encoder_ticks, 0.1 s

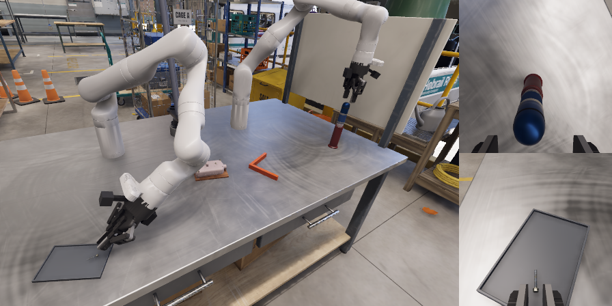R joints 39 65 42 86 13 52 -114, 576 -415 52, -2 -76 -65, -100 3 0, 13. L joints -60 36 -43 74 24 79 138, 472 635 264, 0 0 -100, 87 -50 0, 63. Camera 1053 -381 554, -71 47 -52, 52 85 6
2493,2791,2529,3031,2196,2635,752,13,1367,2459,1555,2886,2325,2951,3617,63

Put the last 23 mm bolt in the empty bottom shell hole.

2488,2794,2530,3035,2197,2626,753,13,1367,2459,1555,2886,2325,2951,3617,63
